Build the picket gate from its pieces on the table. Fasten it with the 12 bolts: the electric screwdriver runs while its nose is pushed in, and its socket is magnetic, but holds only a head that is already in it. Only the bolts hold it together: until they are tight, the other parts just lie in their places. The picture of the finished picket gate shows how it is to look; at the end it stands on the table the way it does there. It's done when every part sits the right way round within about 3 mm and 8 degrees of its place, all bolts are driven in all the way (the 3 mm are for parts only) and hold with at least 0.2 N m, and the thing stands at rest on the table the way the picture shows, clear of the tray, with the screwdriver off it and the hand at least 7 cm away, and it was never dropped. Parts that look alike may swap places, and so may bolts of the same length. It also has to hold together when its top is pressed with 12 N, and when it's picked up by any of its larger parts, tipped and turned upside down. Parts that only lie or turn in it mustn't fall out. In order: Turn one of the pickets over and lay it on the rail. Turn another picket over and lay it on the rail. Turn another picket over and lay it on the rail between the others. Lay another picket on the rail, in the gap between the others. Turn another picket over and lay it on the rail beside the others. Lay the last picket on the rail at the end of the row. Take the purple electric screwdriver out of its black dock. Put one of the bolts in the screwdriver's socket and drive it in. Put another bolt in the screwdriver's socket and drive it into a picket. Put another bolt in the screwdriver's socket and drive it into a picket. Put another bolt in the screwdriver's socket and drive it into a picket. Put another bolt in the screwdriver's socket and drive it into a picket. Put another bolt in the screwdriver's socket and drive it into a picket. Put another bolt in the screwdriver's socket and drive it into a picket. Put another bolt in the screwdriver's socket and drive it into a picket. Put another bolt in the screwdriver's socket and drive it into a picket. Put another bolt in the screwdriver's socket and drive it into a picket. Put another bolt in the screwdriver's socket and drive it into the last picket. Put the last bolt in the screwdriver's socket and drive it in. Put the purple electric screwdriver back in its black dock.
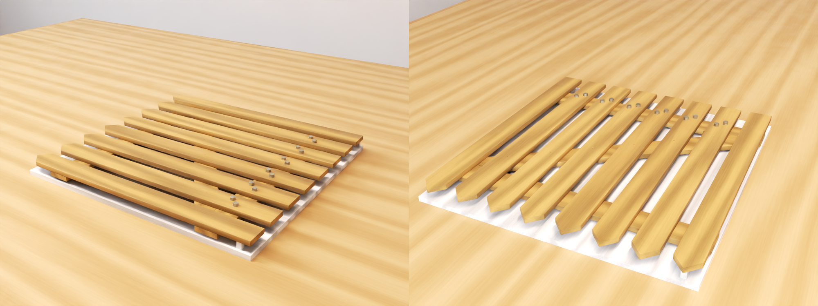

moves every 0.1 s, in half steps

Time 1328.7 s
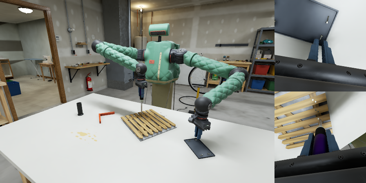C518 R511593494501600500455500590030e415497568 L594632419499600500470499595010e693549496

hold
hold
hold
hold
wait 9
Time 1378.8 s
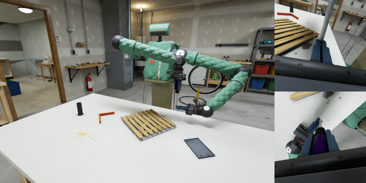C518 R580579491502600501455500590030e465491538 L581614493413506550550498587003e721547523

hold
hold
hold
hold
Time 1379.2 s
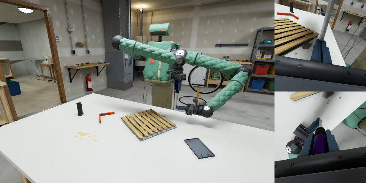C518 R580579491502600501455500589030e465491538 L581614492413506550550498587002e721547523

hold
hold
hold
hold
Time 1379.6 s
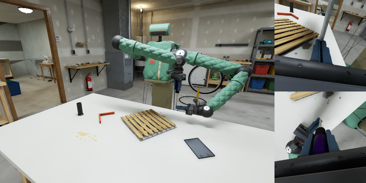C518 R580579491502600501455500589030e465491538 L581614492413506550550498587003e721547523

hold
hold
hold
hold
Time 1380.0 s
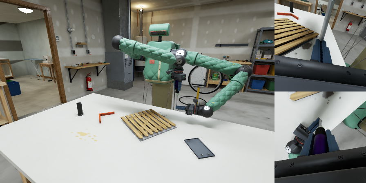C518 R580579491502600501455500589030e465491538 L581614492413506550550499587002e721547523

hold
hold
hold
hold
